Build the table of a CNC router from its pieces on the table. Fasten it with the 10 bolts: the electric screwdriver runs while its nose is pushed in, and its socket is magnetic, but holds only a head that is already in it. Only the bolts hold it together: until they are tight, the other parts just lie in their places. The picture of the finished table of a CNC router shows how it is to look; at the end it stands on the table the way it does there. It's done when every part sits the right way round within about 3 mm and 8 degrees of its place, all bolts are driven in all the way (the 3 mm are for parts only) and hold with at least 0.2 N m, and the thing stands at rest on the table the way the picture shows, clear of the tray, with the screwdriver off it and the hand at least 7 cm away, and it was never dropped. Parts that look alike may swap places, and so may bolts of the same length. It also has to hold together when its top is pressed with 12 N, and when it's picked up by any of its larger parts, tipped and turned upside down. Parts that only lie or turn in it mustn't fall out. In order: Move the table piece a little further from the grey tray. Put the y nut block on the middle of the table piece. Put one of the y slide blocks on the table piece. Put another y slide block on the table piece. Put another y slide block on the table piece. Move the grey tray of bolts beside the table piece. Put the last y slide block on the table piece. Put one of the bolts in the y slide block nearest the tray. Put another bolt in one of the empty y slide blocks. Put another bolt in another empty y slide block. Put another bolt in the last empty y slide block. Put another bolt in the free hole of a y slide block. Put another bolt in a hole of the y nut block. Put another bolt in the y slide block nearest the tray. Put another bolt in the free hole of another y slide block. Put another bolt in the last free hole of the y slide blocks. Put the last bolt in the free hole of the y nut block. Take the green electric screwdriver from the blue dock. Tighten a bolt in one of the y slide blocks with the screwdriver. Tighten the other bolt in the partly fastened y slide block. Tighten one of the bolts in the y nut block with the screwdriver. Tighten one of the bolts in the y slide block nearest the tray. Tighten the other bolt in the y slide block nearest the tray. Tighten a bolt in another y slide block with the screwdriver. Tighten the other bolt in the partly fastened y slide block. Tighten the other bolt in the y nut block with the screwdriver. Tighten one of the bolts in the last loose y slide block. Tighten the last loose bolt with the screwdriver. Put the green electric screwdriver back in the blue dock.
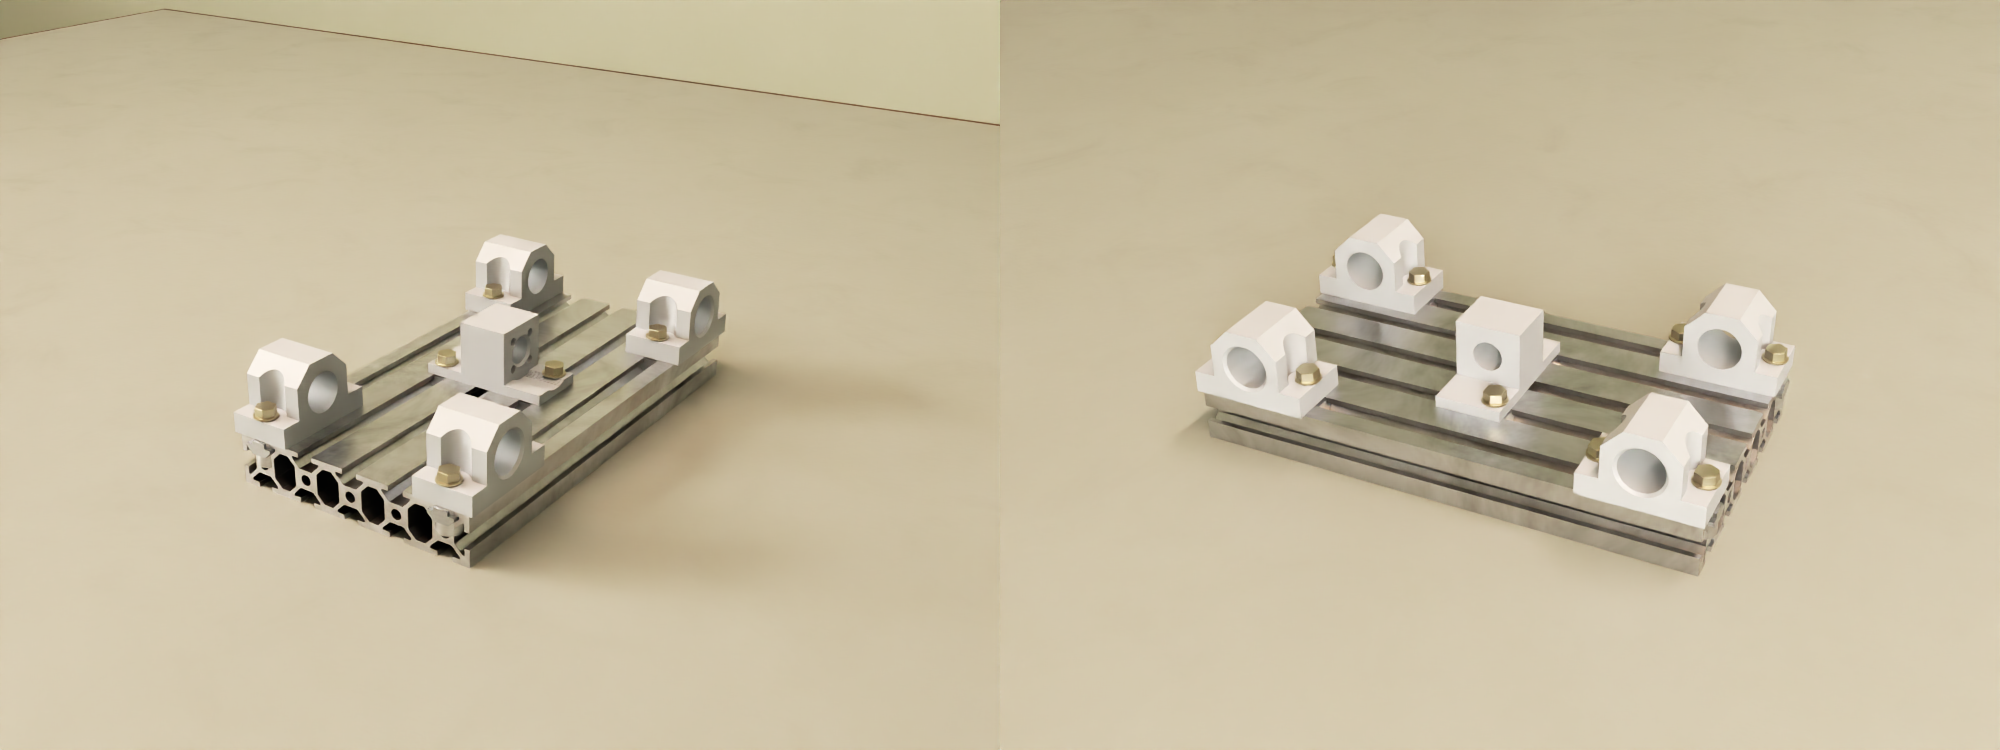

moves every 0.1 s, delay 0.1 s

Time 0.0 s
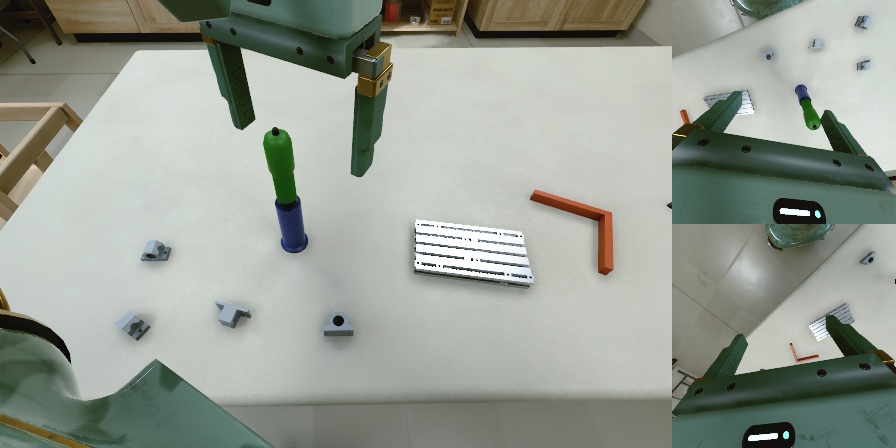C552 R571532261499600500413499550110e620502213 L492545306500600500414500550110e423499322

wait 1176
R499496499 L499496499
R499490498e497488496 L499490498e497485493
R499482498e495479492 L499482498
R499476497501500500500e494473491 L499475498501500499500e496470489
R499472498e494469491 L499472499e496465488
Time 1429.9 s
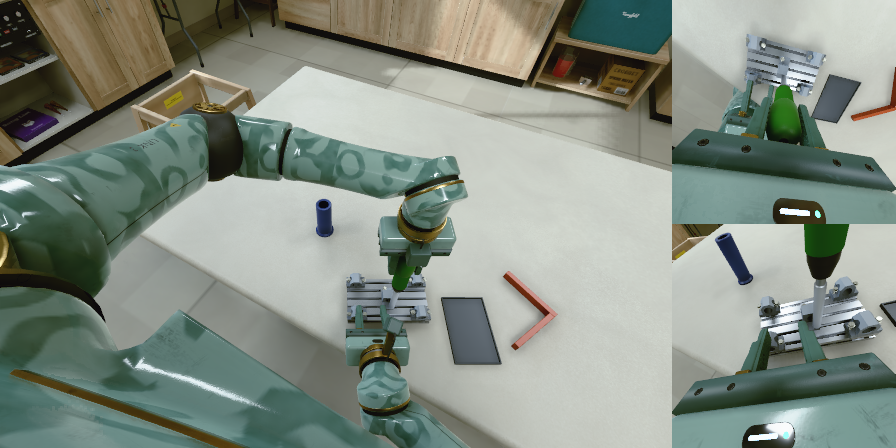C552 R518667322500546589600500500039e564612225 L532634327499600501600501500036e460567335

L499503500
hold
hold
L500503500
Le502493502
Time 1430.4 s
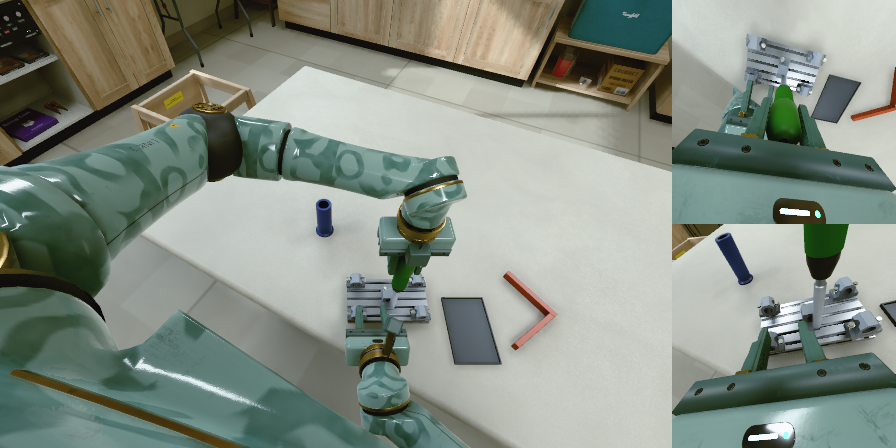C552 R518667322500546589600500500039e564612225 L531634327499600501600501500036e460567334

hold
hold
hold
hold
hold
hold
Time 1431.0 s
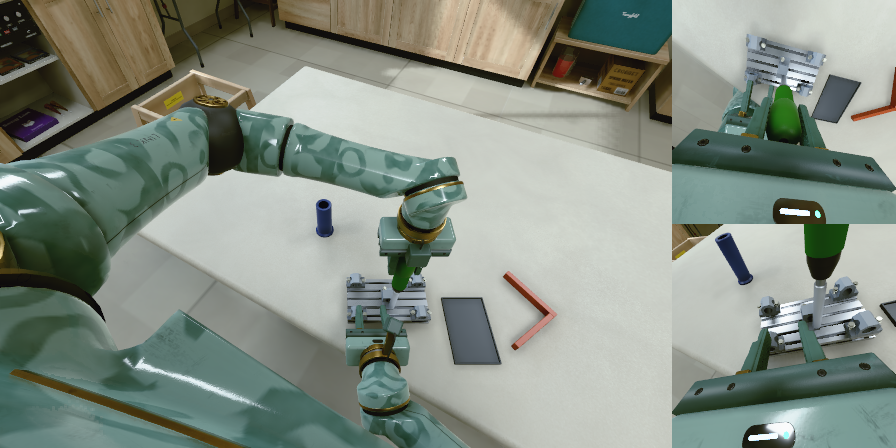C552 R518667322501546589600500500039e564612225 L532634327499600501600501500036e461565335

hold
hold
L500500500
L500493499
L500485499
L501477498
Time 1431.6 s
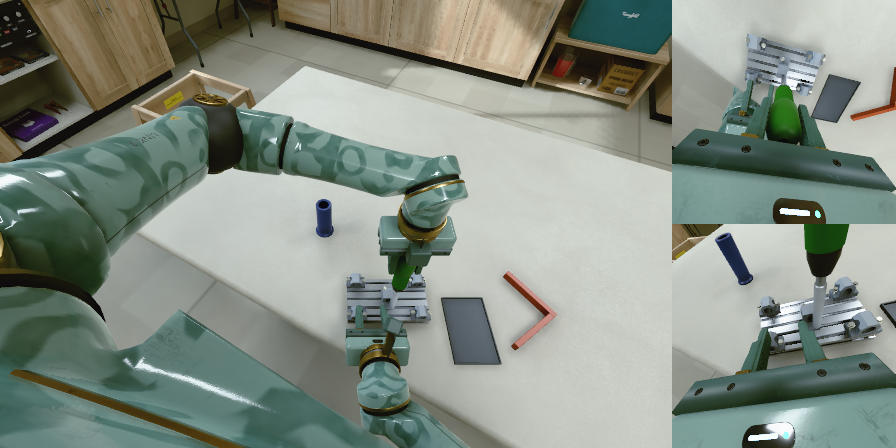C552 R518667322500546589600500500039e564612225 L532632327499600501600501500036e460564336

L505479494
L516489488
L523497484
L521500485
L514499489
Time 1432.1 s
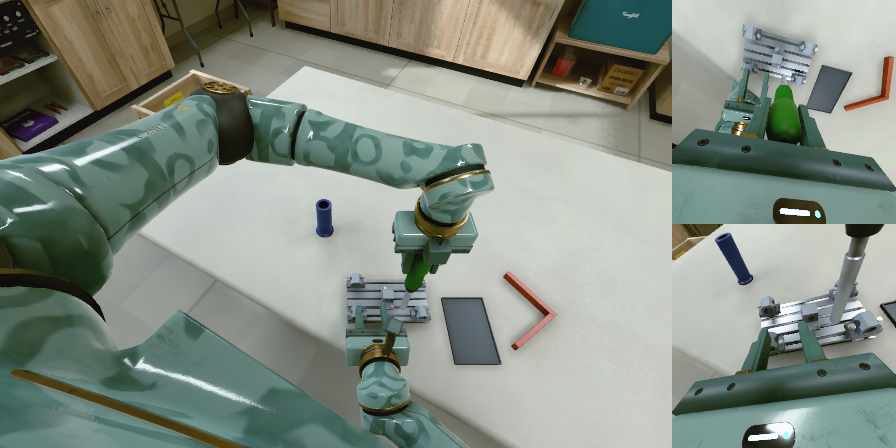C552 R519667322500546589600500500039e564612225 L537626323499600500600501500036e467562335

L506499495
hold
hold
hold
hold
hold
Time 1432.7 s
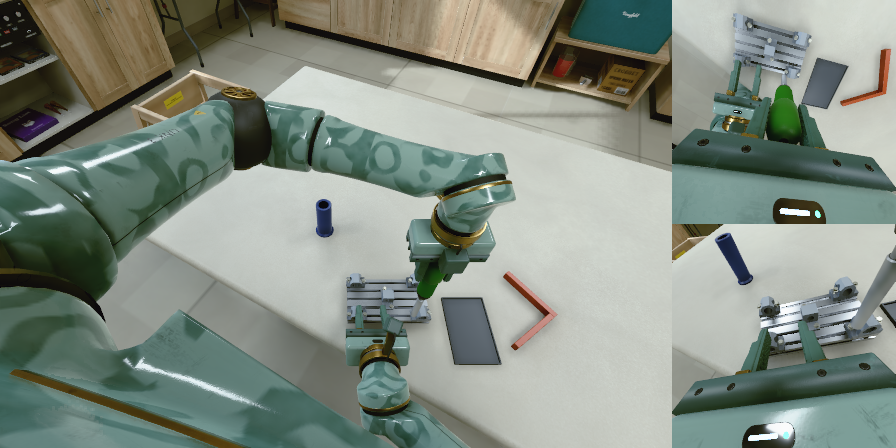C552 R518667322500546589600500500039e563612225 L541626320499600500600501500036e470562334

hold
hold
hold
hold
hold
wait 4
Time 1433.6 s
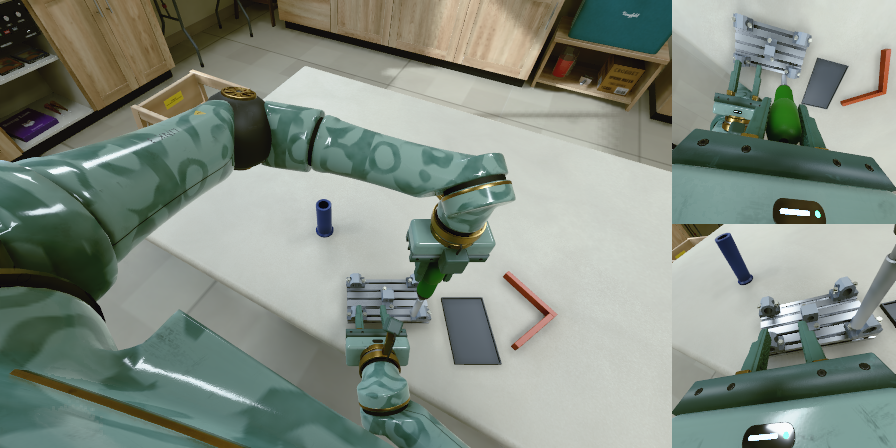C552 R518667322500546589600500500039e563612225 L541626320499600500600501500036e470562334

hold
hold
hold
hold
hold
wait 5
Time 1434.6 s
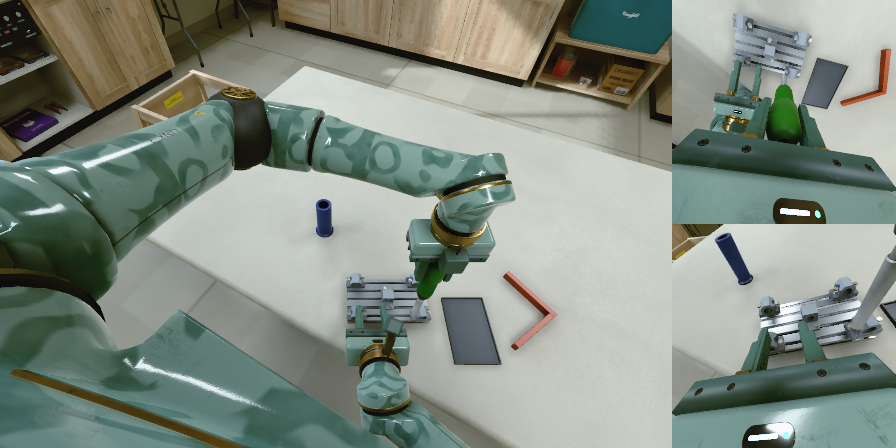C552 R518667322500546589600500500039e563612225 L541626320499600500600501500036e470562334

hold
hold
hold
hold
hold
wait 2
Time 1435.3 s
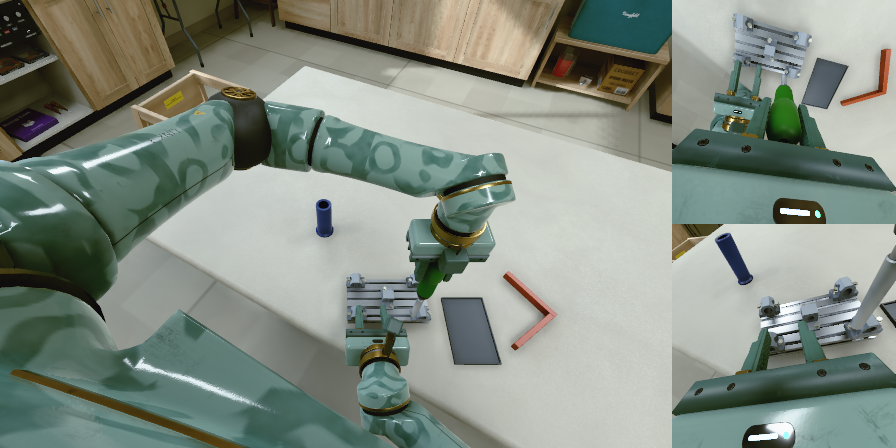C552 R518667322500546589600500500039e563612225 L541626320499600500600501500036e470562334

hold
hold
hold
hold
hold
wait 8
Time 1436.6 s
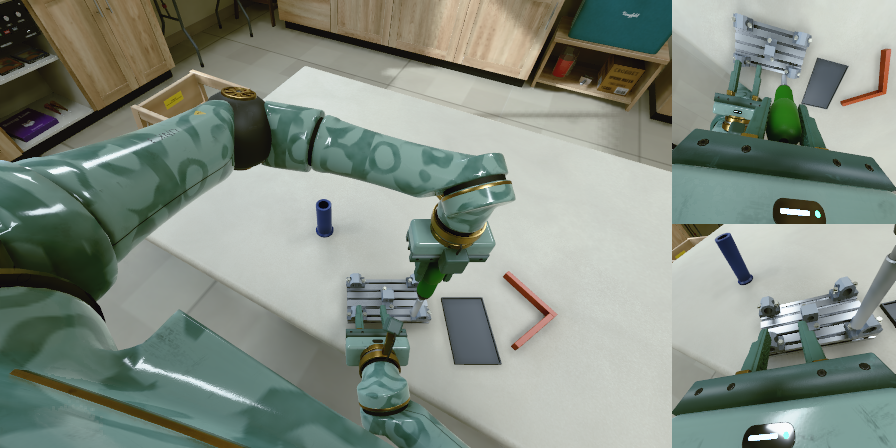C552 R518667322500546589600500500039e563612225 L541626320499600500600501500036e470562334

hold
hold
hold
hold
hold
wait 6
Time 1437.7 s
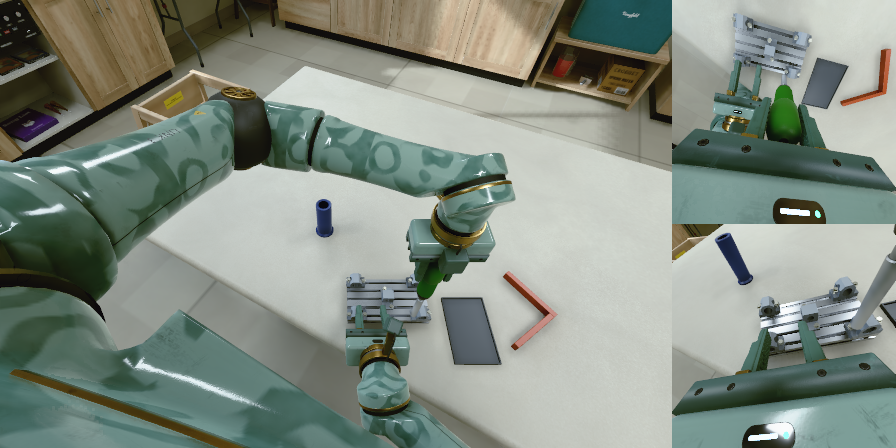C552 R518667322500546589600500500039e563612225 L541626320499600500600501500036e470562334

hold
hold
hold
hold
hold
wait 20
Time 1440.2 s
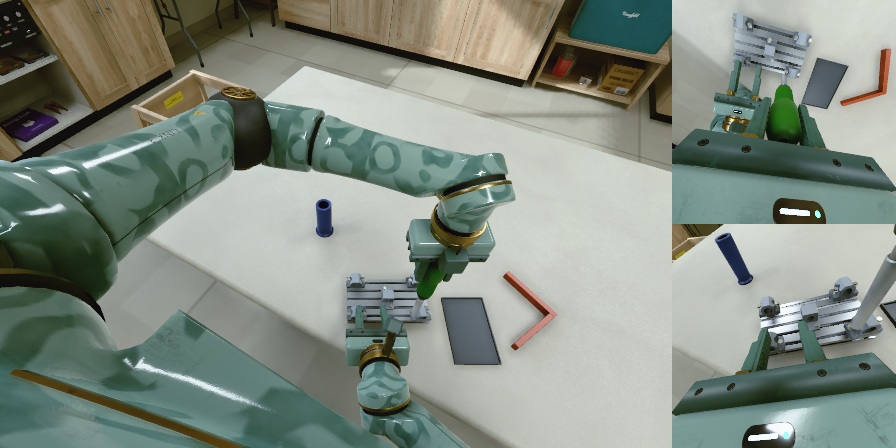C552 R518667322500546589600500500039e563612225 L541626320499600500600501500036e470562334

hold
hold
hold
hold
hold
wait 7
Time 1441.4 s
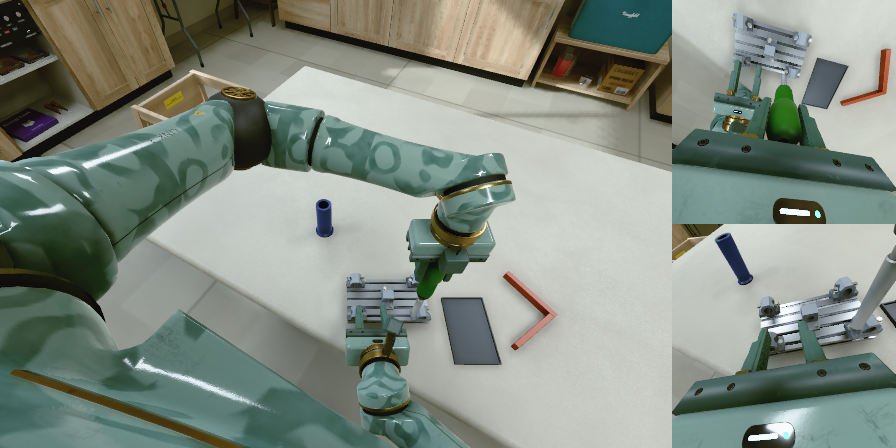C552 R518667322500546589600500500039e563612225 L541626320499600500600501500036e470562334

hold
hold
hold
hold
hold
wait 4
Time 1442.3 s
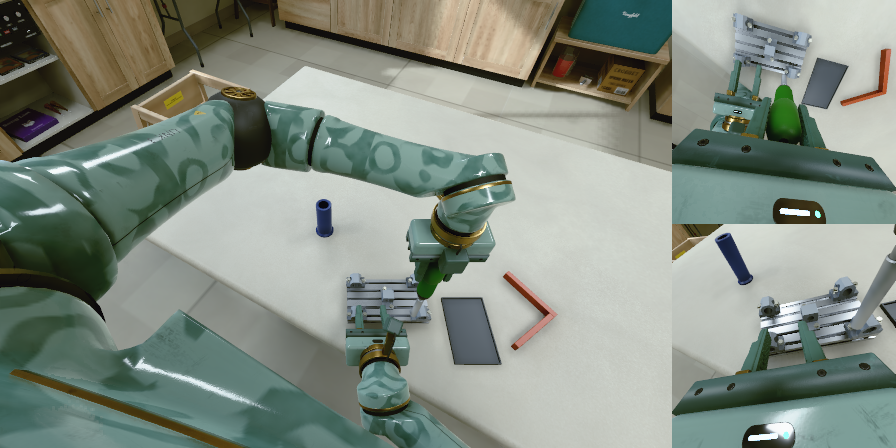C552 R518667322500546589600500500039e563612225 L541626320499600500600501500036e470562334

hold
hold
hold
hold
hold
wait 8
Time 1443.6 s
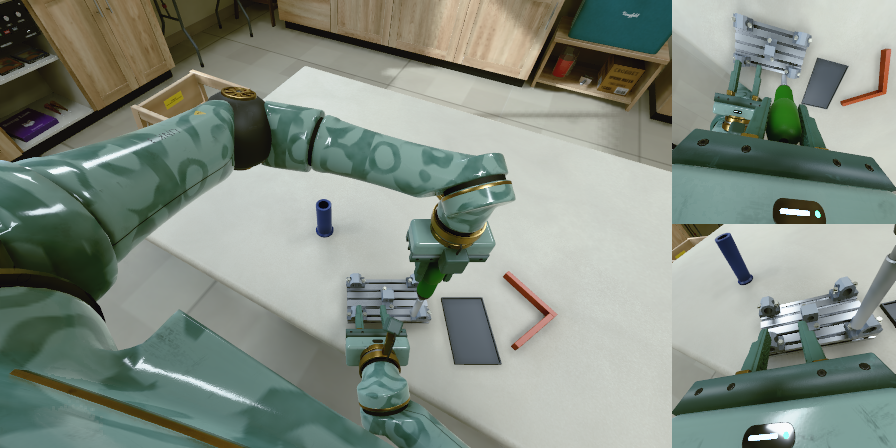C552 R518667322500546589600500500039e563612225 L541626320499600500600501500036e470562334

hold
hold
hold
hold
hold
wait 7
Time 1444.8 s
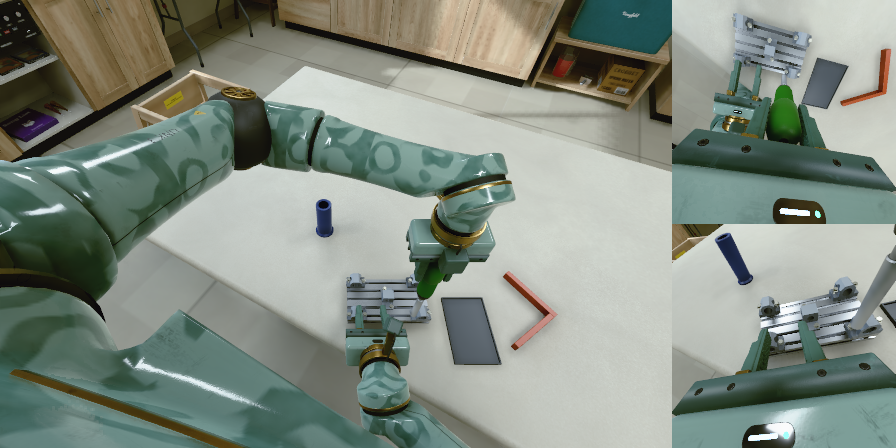C552 R518667322500546589600500500039e563612225 L541626320499600500600501500036e470562334

hold
hold
hold
hold
hold
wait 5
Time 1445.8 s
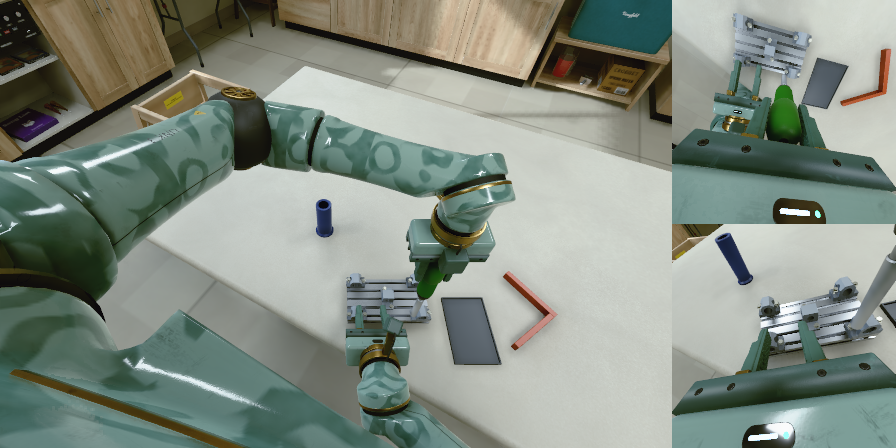C552 R518667322500546589600500500039e563612225 L541626320499600500600501500036e470562334

hold
hold
hold
hold
hold
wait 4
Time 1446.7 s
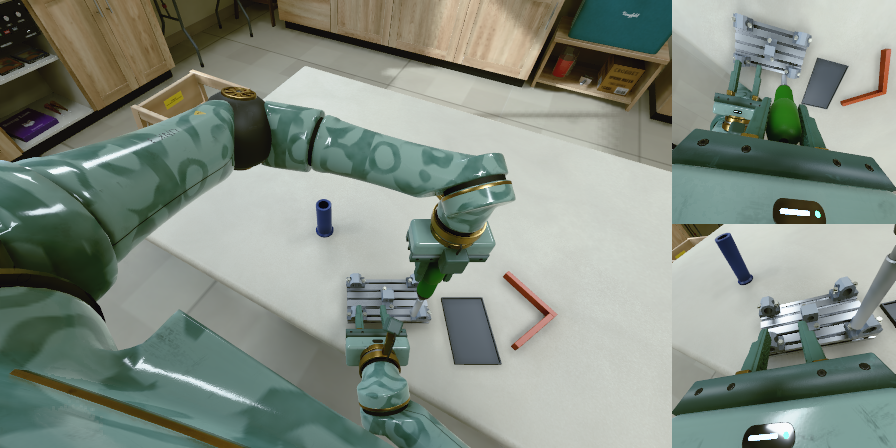C552 R518667322500546589600500500039e563612225 L541626320499600500600501500036e470562334

hold
hold
hold
L503498502
L508496505
L514497511
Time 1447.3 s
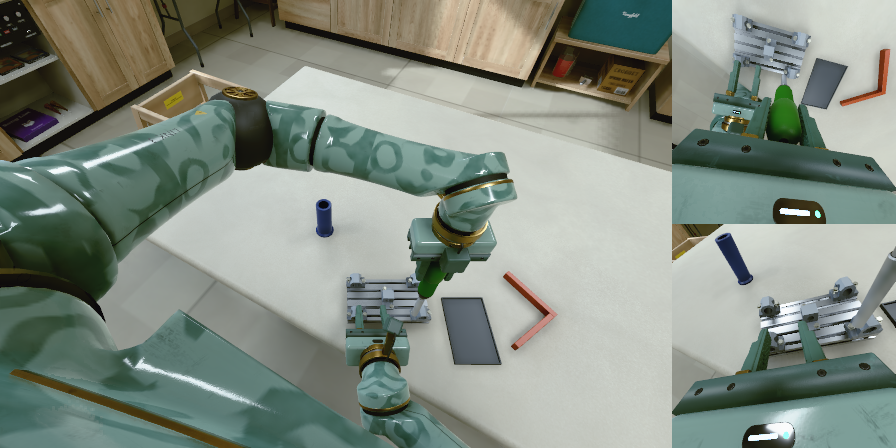C552 R518667322500546589600500500039e564612225 L542626320499600500600501500036e471562334

L519499516
L518502516
L513506511
L507510506
L502512503
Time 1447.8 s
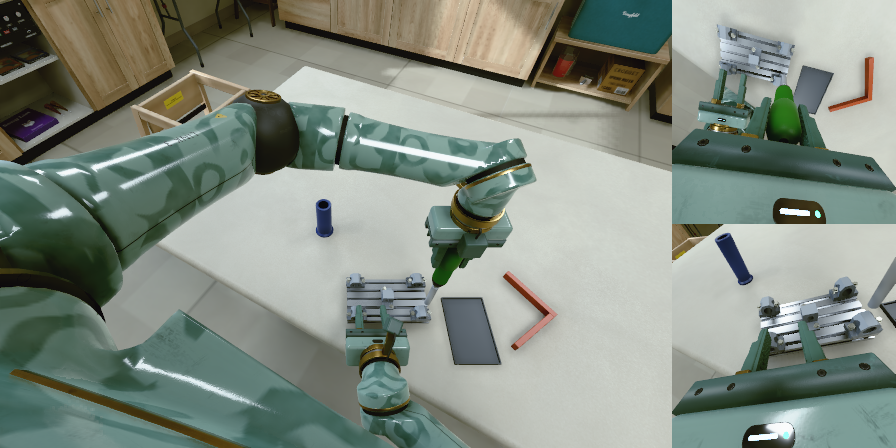C552 R518667322500546589600500500039e563612225 L550628327499600500600501500036e478562331

L501511501
L500510500
L500507500
L500503499
L500500498
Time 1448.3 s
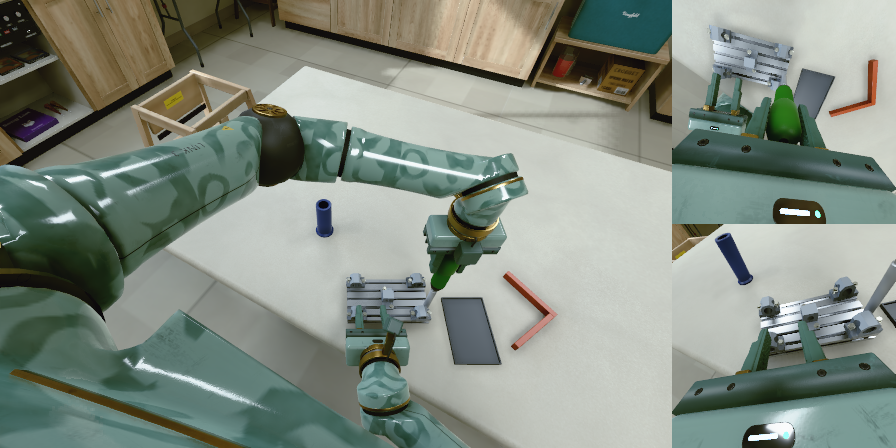C552 R518667322500546589600500500039e563612225 L551634328500600501600500500036e479565329

L500499498
L500499498
hold
L500499499
hold
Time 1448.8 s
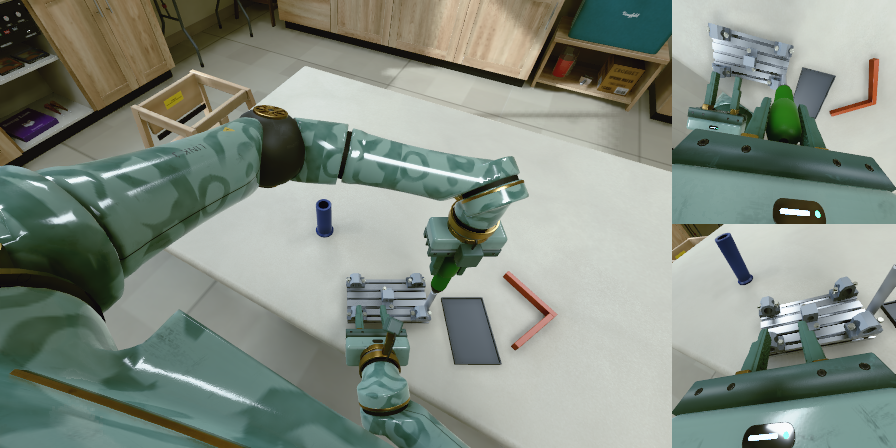C552 R518667322500546589600500500039e563612225 L551634327500600501600500500036e479565329

hold
L500498502
hold
hold
hold
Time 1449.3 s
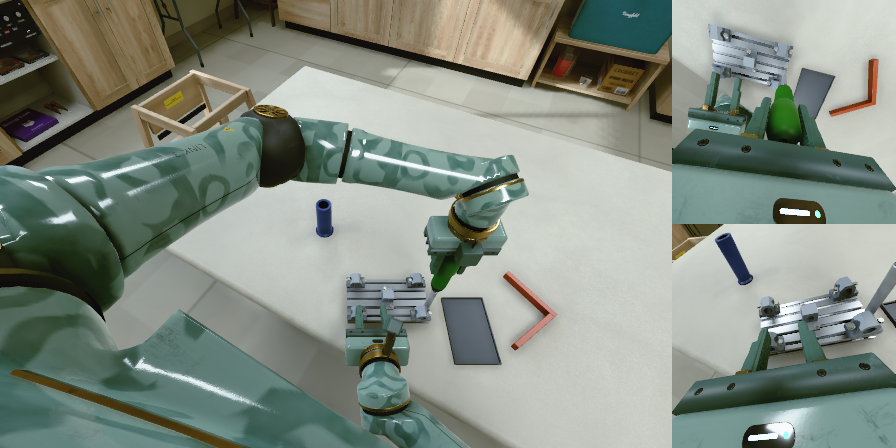C552 R518667322500546589600500500039e563612225 L551634328500600500600500500036e479565329

hold
hold
hold
hold
hold
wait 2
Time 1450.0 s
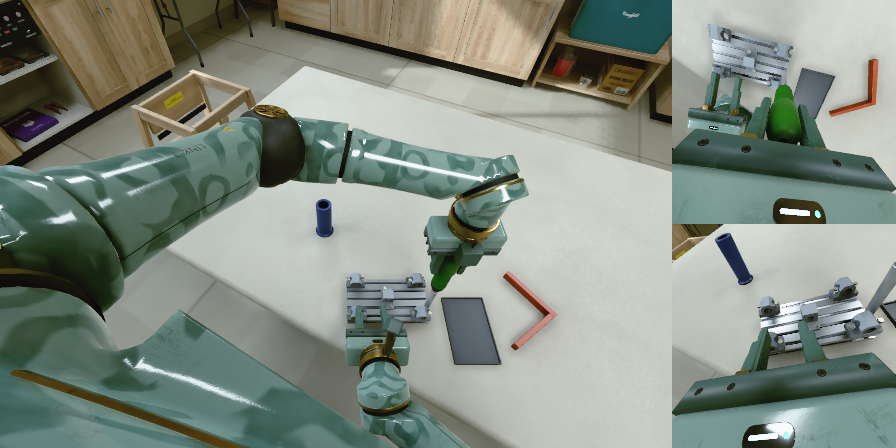C552 R518667322500546589600500500039e563612225 L551634328500600500600500500036e479565329

hold
hold
hold
hold
hold
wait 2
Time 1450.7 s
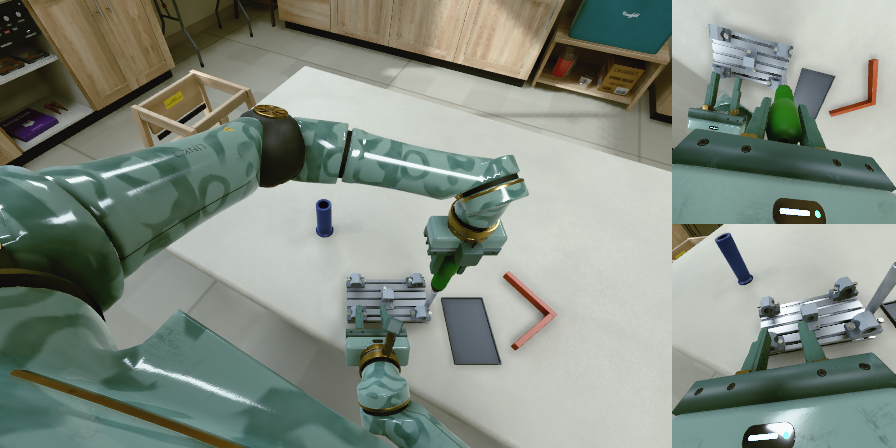C552 R518667322500546589600500500039e563612225 L551634328500600500600500500036e479565329

hold
hold
hold
hold
hold
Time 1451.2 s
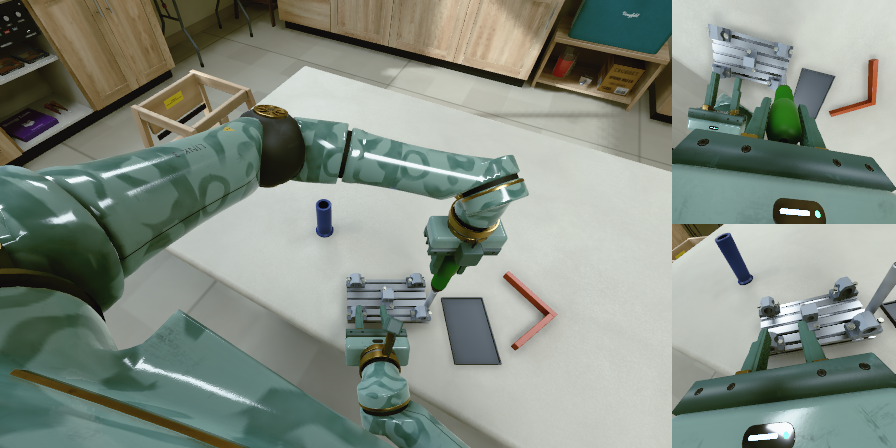C552 R518667322500546589600500500039e563612225 L551634328500600500600500500036e479565329

hold
hold
hold
hold
hold
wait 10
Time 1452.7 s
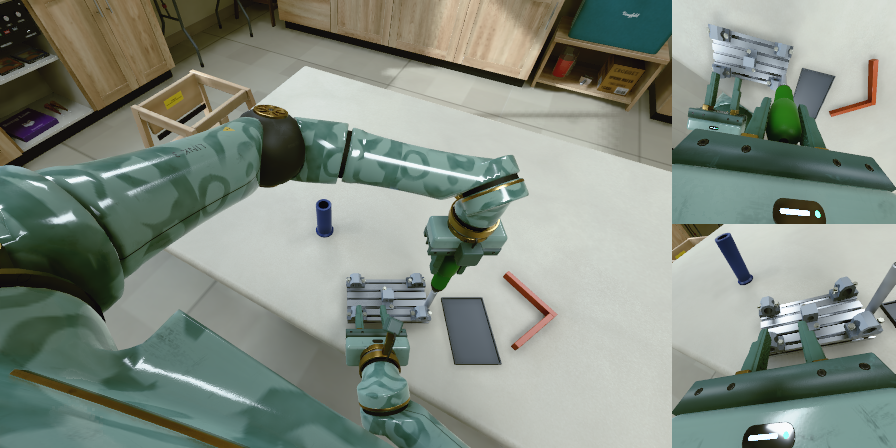C552 R518667322500546589600500500039e563612225 L551634328500600500600500500036e479565329

hold
hold
hold
hold
hold
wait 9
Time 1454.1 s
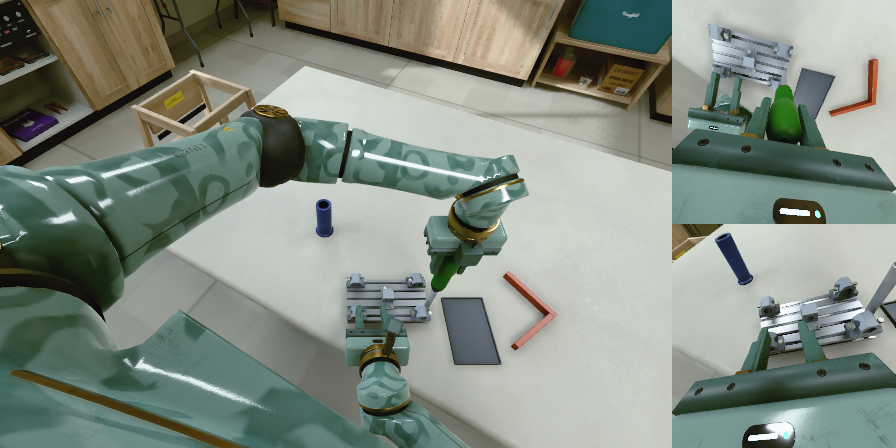C552 R518667322500546589600500500039e563612225 L551634328500600500600500500036e479565329

hold
hold
hold
hold
hold
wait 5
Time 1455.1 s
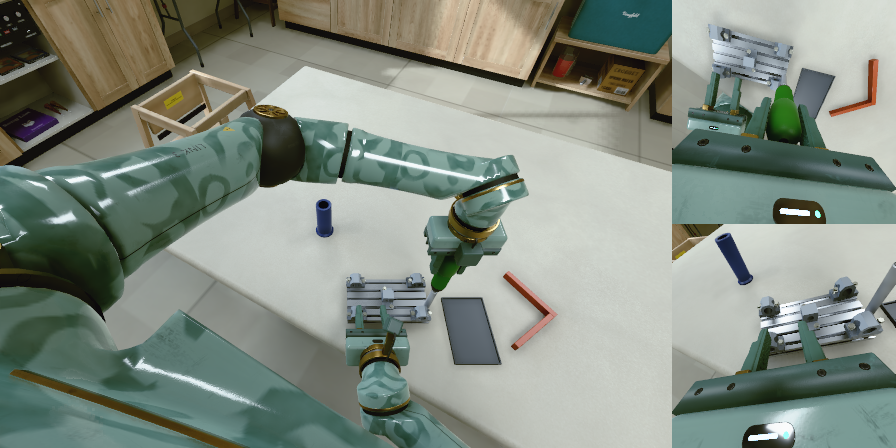C552 R518667322500546589600500500039e563612225 L551634328500600500600500500036e479565329

hold
hold
hold
hold
hold
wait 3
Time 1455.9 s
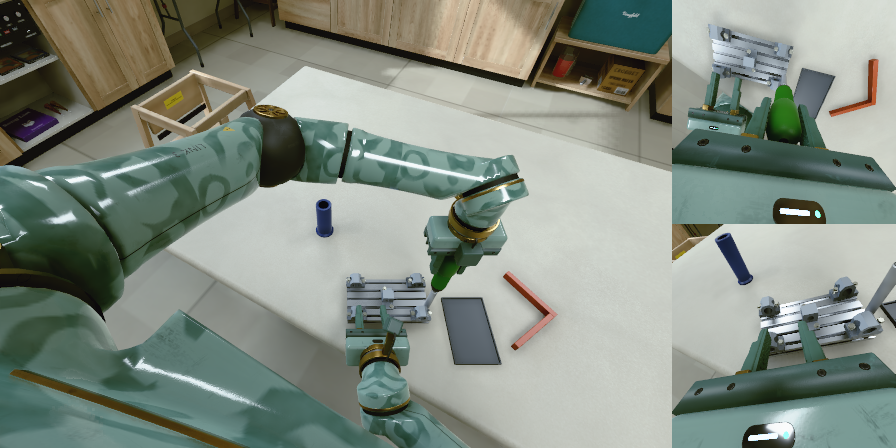C552 R518667322500546589600500500039e563612225 L551634328500600500600500500036e479565329

hold
hold
hold
hold
hold
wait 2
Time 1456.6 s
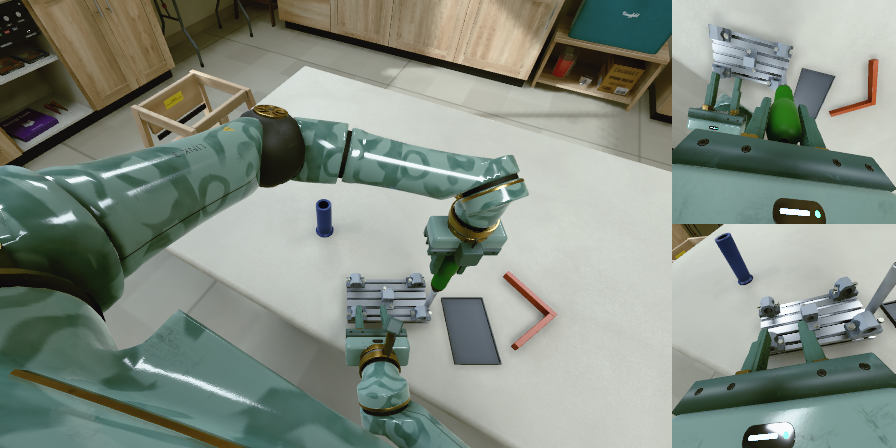C552 R518667322500546589600500500039e563612225 L551634328500600500600500500036e479565329

hold
hold
hold
hold
hold
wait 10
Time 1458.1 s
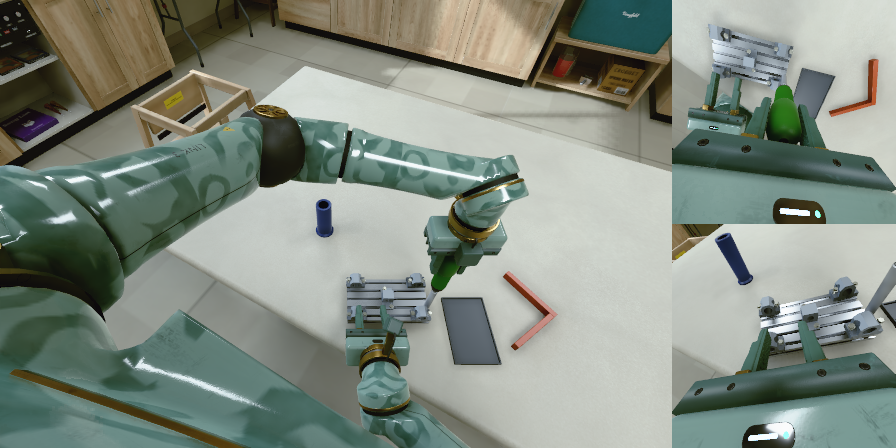C552 R518667322500546589600500500039e563612225 L551634328500600500600500500036e479565329

hold
hold
hold
hold
hold
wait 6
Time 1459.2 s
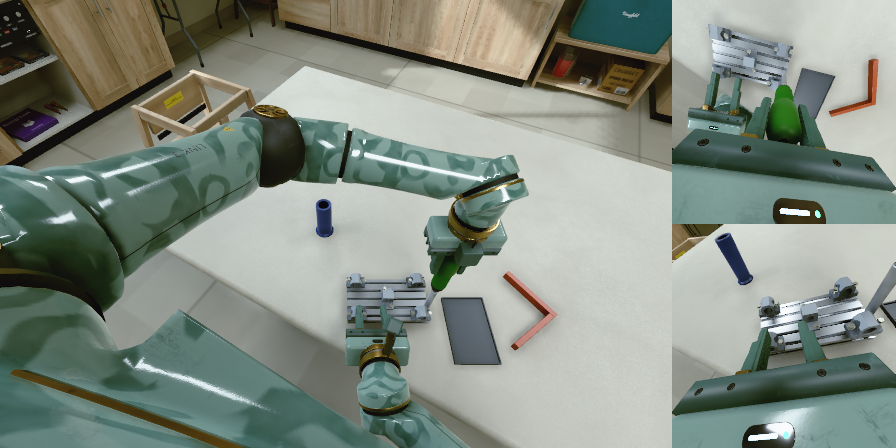C552 R518667322500546589600500500039e563612225 L551634328500600500600500500036e479565329

hold
hold
hold
hold
hold
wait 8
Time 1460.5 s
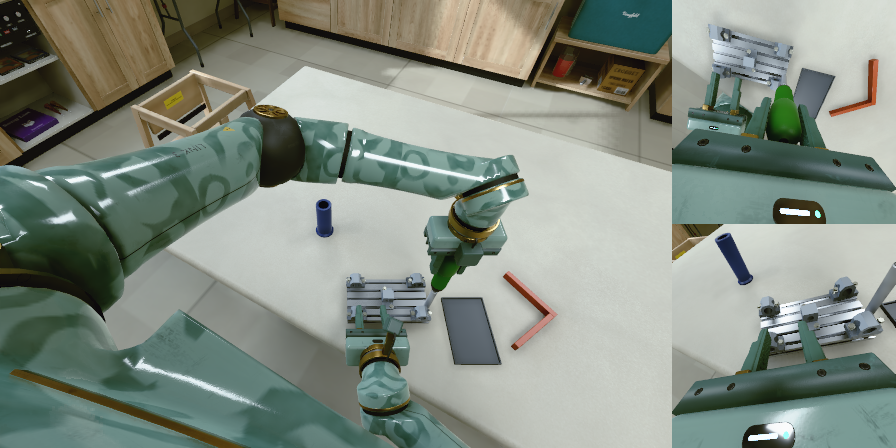C552 R518667322500546589600500500039e563612225 L551634328500600500600500500036e479565329

hold
hold
hold
hold
hold
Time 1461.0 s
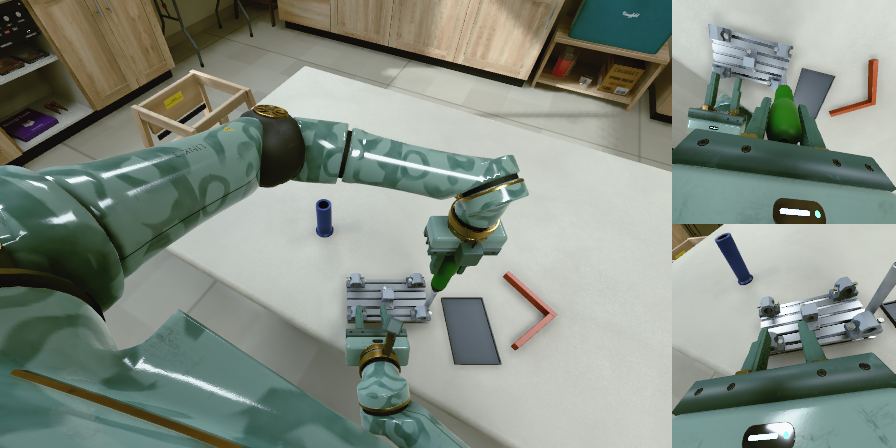C552 R518667322500546589600500500039e563612225 L551634328500600500600500500036e479565329

hold
hold
hold
hold
hold
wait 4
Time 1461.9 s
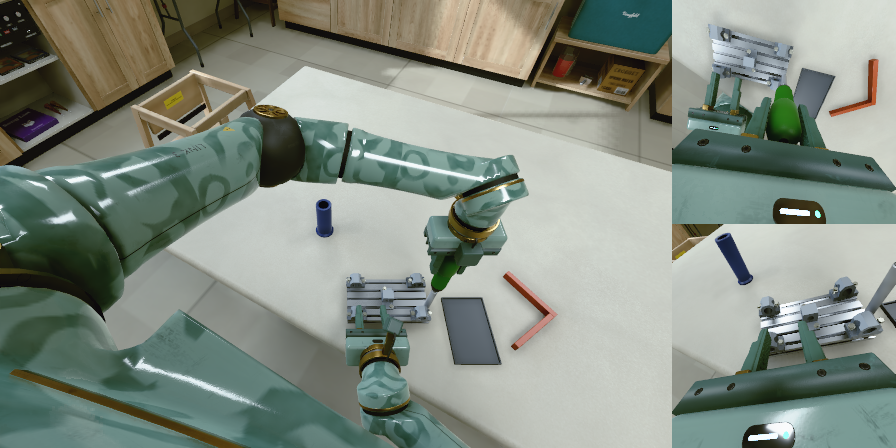C552 R518667322500546589600500500039e563612225 L551634328500600500600500500036e479565329

hold
hold
hold
hold
hold
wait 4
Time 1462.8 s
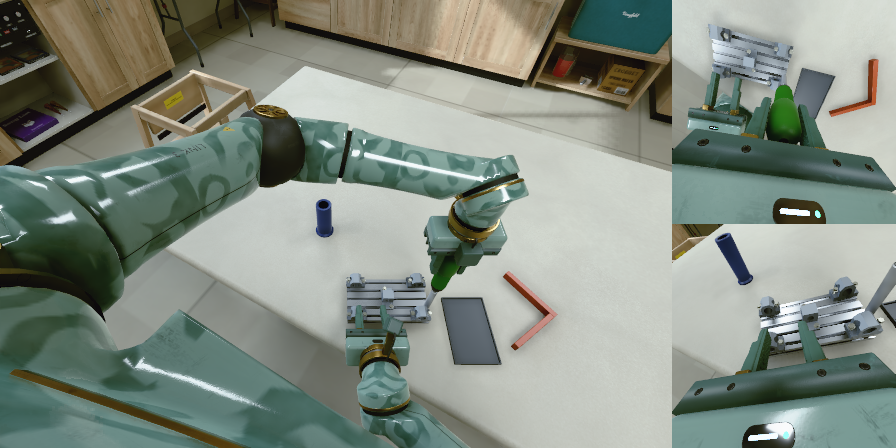C552 R518667322500546589600500500039e563612225 L551634328500600500600500500036e479565329

hold
hold
hold
hold
hold
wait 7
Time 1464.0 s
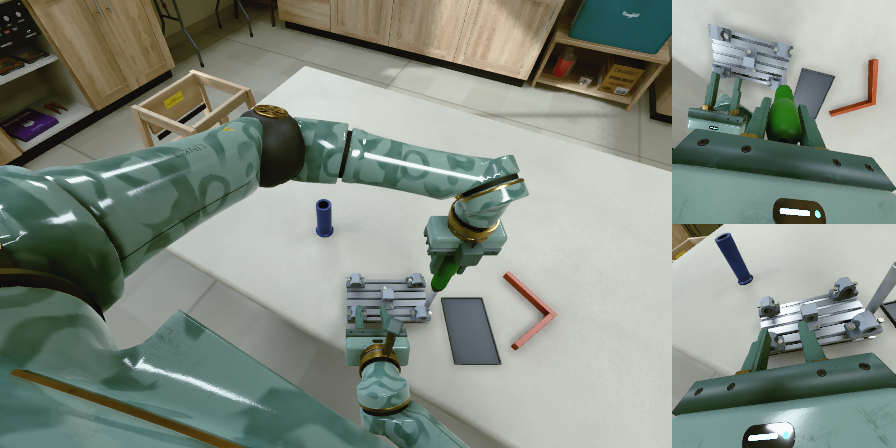C552 R518667322500546589600500500039e563612225 L551634328500600500600500500036e479565329

hold
hold
hold
hold
hold
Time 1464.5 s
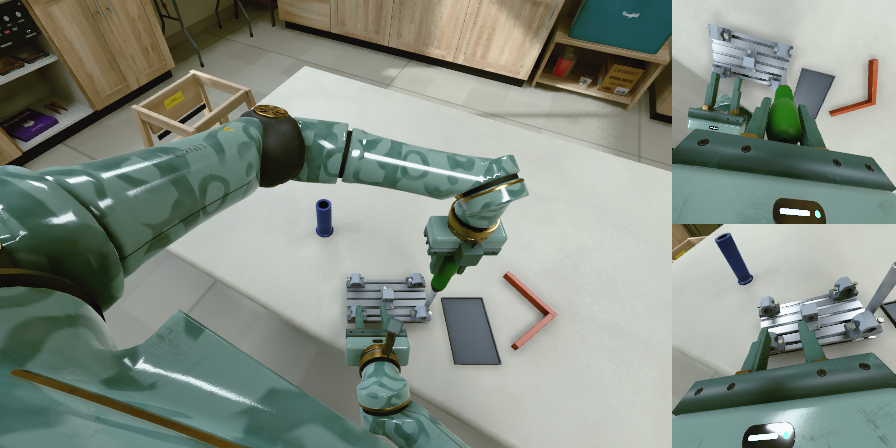C552 R518667322500546589600500500039e563612225 L551634328500600500600500500036e479565329

hold
hold
hold
hold
hold
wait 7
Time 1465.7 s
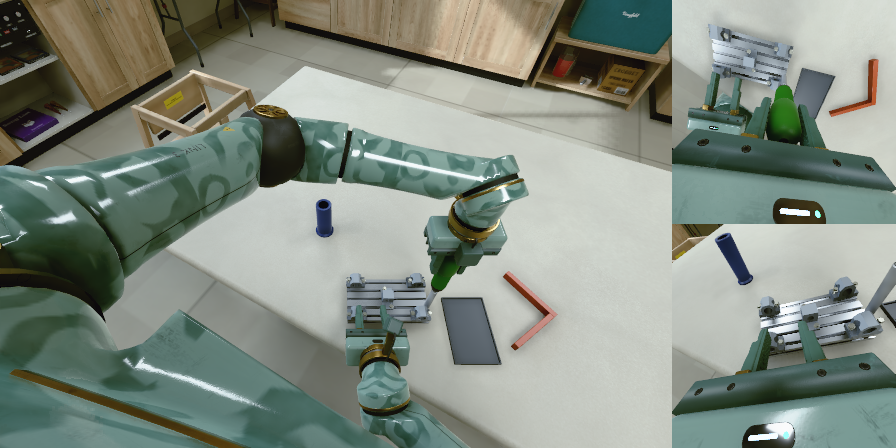C552 R518667322500546589600500500039e563612225 L551634328500600500600500500036e479565329

hold
hold
hold
hold
hold
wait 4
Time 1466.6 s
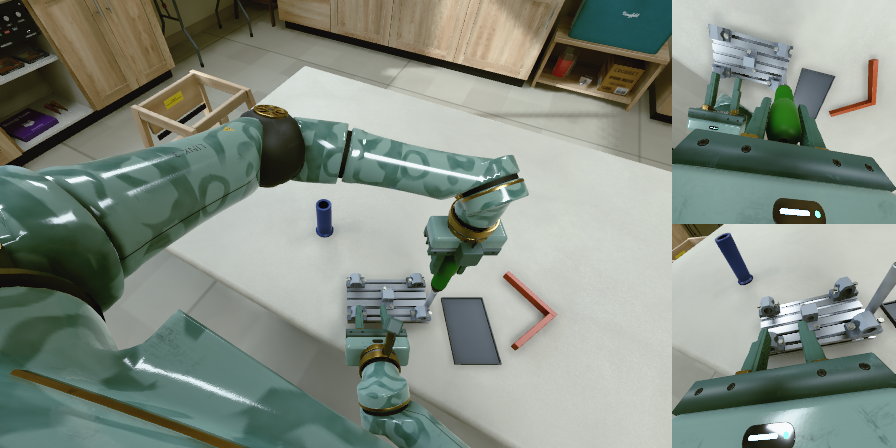C552 R518667322500546589600500500039e563612225 L551634328500600500600500500036e479565329

hold
hold
hold
hold
hold
hold
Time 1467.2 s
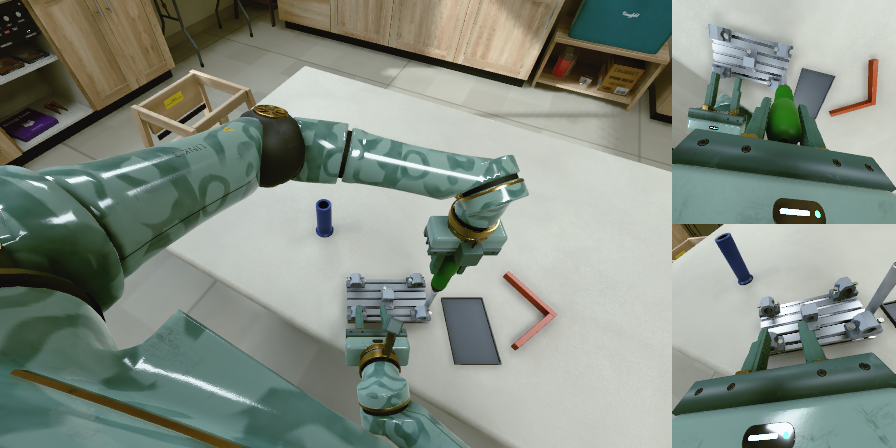C552 R518667322500546589600500500039e563612225 L551634328500600500600500500036e479565329

hold
hold
hold
hold
hold
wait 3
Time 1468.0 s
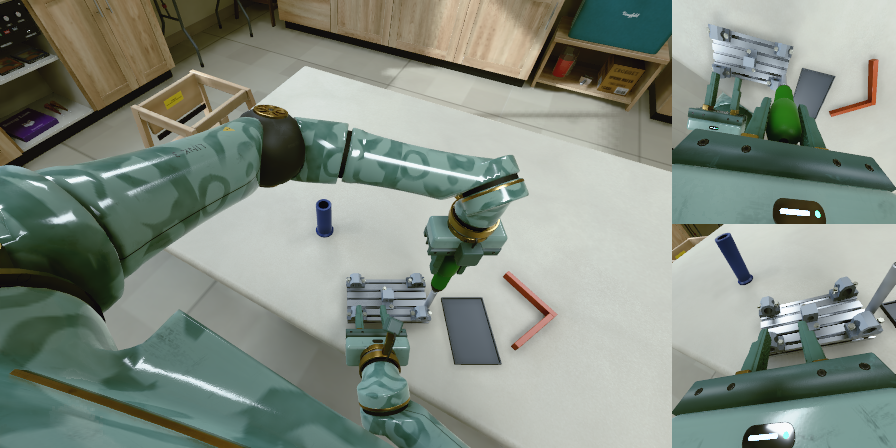C552 R518667322500546589600500500039e563612225 L551634328500600500600500500036e479565329

hold
hold
hold
hold
hold
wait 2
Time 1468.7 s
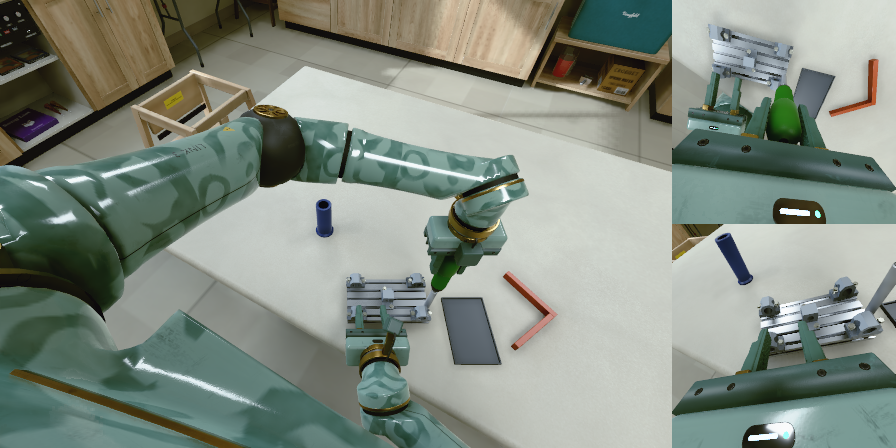C552 R518667322500546589600500500039e563612225 L551634328500600500600500500036e479565329

hold
hold
hold
hold
hold
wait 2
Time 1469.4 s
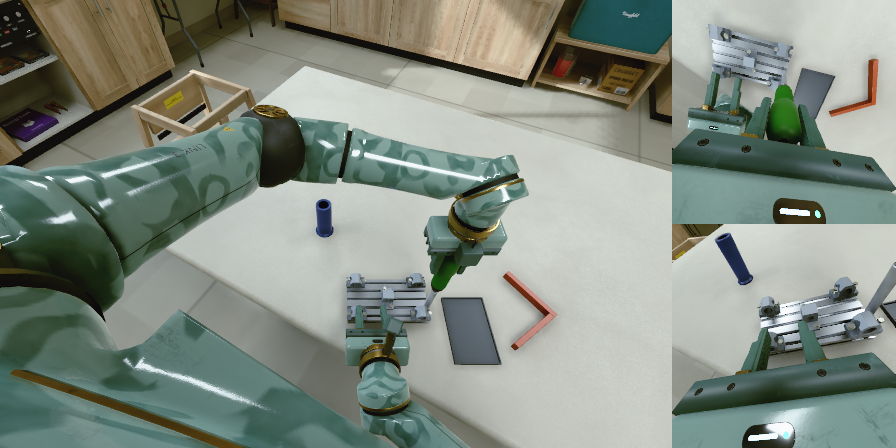C552 R518667322500546589600500500039e563612225 L551634328500600500600500500036e479565329

hold
hold
hold
hold
hold
